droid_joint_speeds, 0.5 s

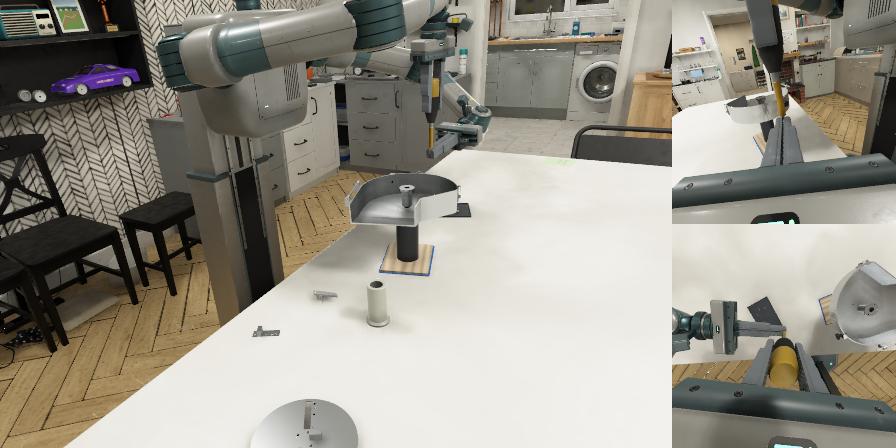R joints 97 -11 -83 88 -82 95 -68, 459 211 330, -2 1 -100, -22 -98 0, 36. L joints 54 67 -83 100 -17 63 -111, 458 219 201, -17 -97 -15, -98 18 0, 1. Torso joints 741. Base. Camera 925 -927 563, -52 74 -42, 83 55 -8

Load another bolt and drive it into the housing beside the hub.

[0.00, 0.01, 0.00, 0.01, 0.00, 0.00, 0.00, 1.00, 0.00, 0.00, 0.00, 0.00, 0.00, 0.00, 0.00, 1.00, 0.000, 0.000, 0.000, 0.000]
